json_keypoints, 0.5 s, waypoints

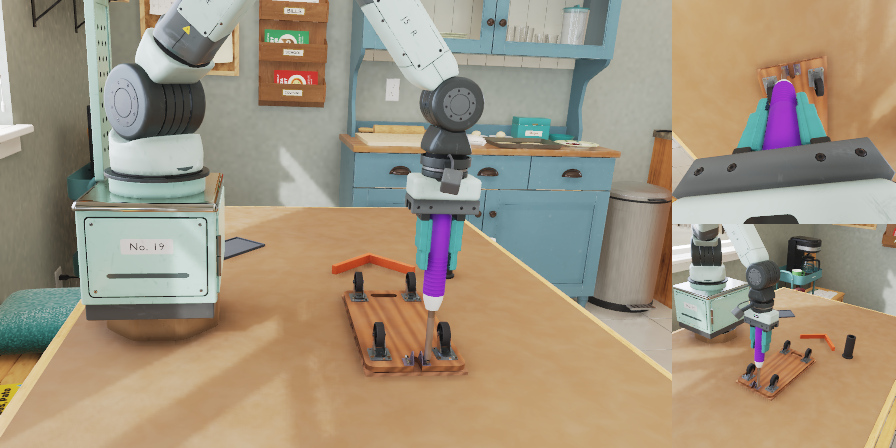R 415 -221 181, -1 -1 -100, -100 3 1, 32. Camera 144 -1026 453, 14 95 -26, 99 -14 4
{"arm": {"points": [415.6, -219.8, 301.1, 440.7, -221.3, 180.9, 389.0, -219.7, 181.2]}}

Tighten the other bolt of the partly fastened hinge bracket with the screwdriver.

{"arm": {"points": [413.6, -219.2, 303.8, 423.0, -220.3, 183.8, 402.7, -219.7, 183.9]}}
